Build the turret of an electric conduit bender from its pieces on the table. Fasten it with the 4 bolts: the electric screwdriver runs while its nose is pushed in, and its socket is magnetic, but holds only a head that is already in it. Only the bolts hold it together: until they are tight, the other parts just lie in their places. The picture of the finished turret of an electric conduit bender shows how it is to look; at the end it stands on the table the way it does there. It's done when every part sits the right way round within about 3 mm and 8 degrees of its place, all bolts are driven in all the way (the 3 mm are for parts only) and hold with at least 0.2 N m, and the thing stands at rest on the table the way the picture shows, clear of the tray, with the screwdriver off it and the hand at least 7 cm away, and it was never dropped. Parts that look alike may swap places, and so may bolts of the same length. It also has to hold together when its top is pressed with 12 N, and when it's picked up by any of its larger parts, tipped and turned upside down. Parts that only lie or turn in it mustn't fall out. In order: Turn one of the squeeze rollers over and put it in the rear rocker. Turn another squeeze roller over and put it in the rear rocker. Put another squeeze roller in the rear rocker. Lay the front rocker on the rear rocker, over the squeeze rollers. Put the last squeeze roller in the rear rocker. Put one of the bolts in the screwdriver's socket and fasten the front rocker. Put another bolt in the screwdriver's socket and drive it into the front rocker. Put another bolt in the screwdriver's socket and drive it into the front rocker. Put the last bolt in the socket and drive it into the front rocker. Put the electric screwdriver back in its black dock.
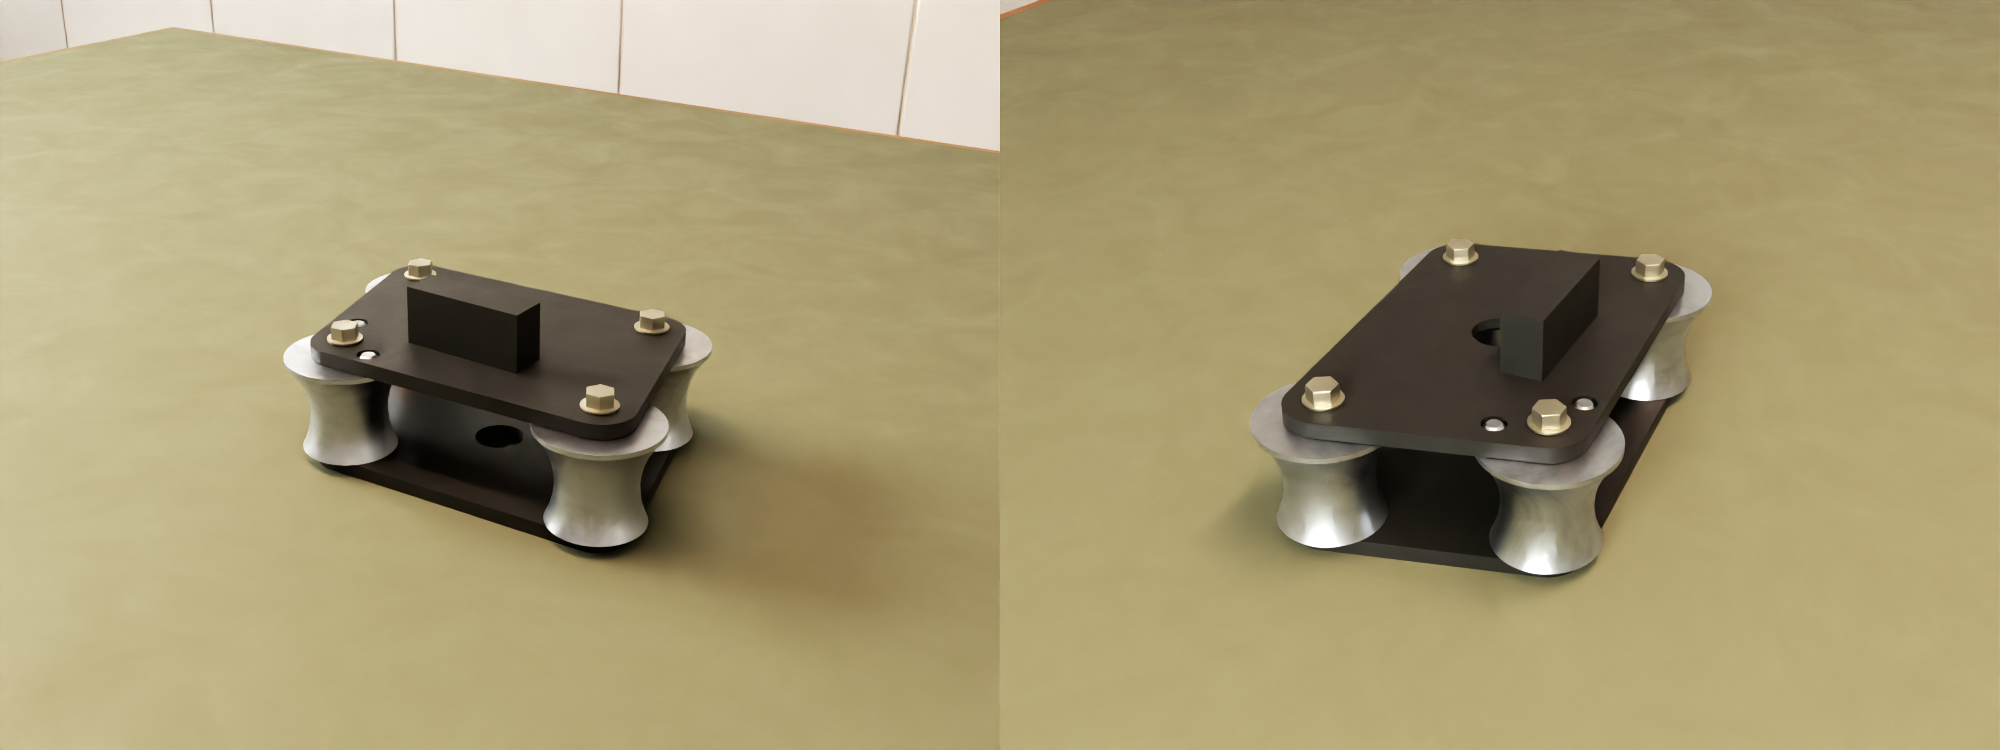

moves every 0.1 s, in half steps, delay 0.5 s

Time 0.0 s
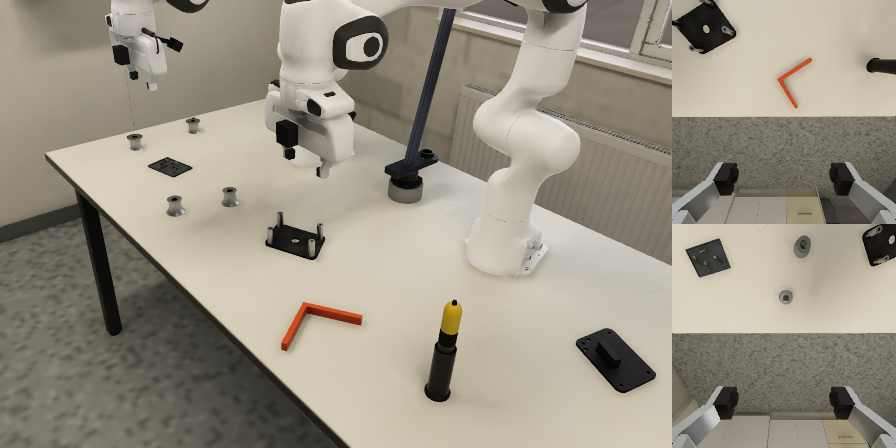C531 R393611580500600500568500426080e476538665 L494613483500600500568500426080e598537539

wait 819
R504506502
R511516507500498500500
R523532511500494500500
R537546515500490500500
R551562518500488500478
R560574524500486500500
R560580529500486500500
R557580531500486500500
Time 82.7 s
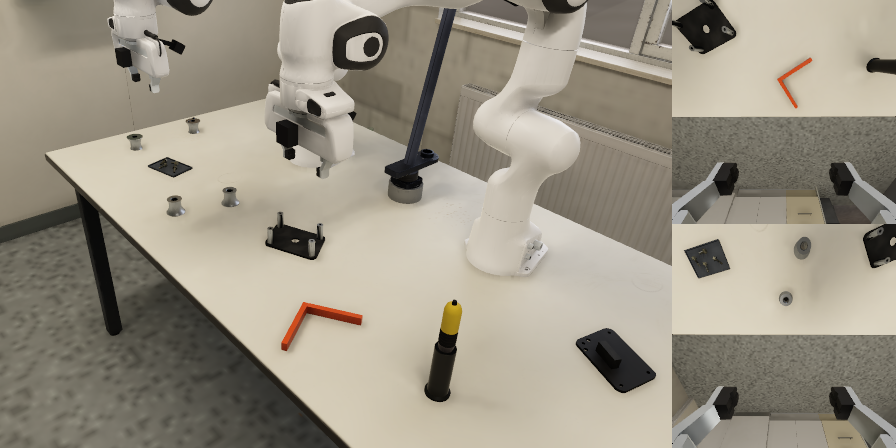C531 R396615581500600500569500428080e477538666 L494613483500600500568500426080e598537539

R557578531500486500500
R559578532500486500500
R561578531500488500500
R561580531500492500500
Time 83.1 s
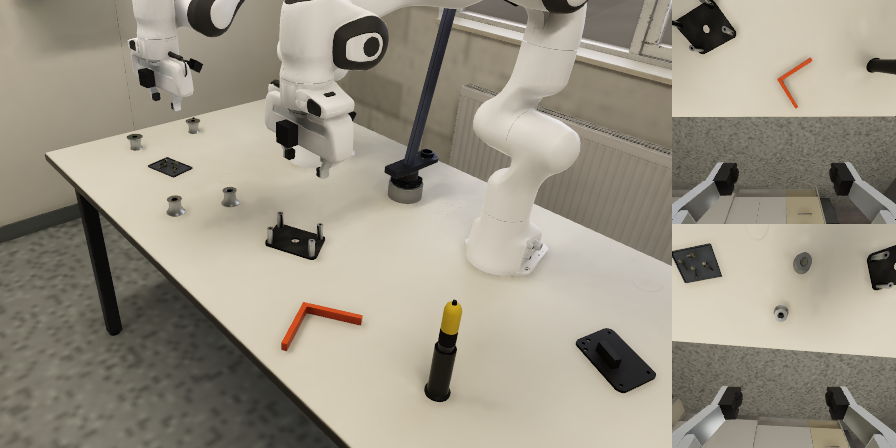C531 R407629586500600501576500435059e482537670 L494613483500600500568500426080e598537539

R557582528500496500500
R553584526
R548588520
R541592517
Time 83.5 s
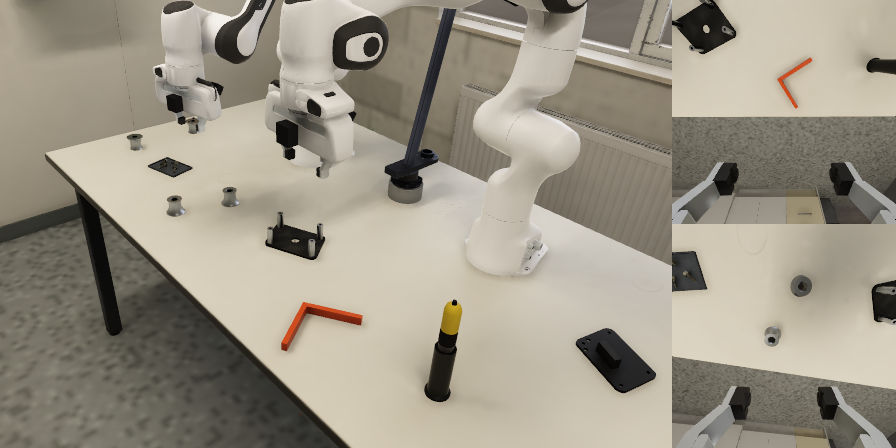C531 R419646592500600501582500442058e485537672 L494613483500600500568500426080e598537539

R532590513
R521582511
R514564508
R508544505
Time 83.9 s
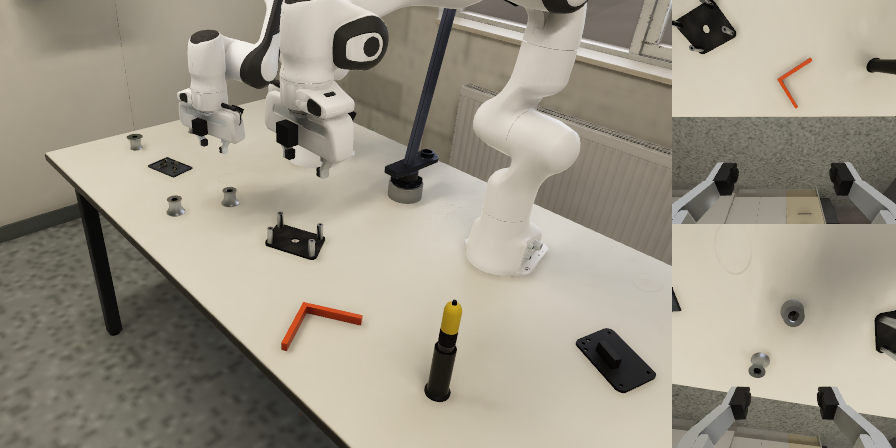C531 R431664598500600501583500444058e483537669 L494613483500600500568500426080e598537539

R504524502
hold
hold
hold
